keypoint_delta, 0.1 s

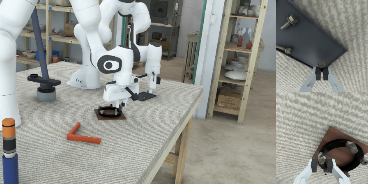R -42 476 1338, 0 100 0, -72 0 -69, 20. L 120 492 1684, 0 100 0, -4 0 100, 5. Camera 528, 3 29 96, 100 -9 0

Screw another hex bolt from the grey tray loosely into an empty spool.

R502483501499500500500500499 L500470491495501498498499490
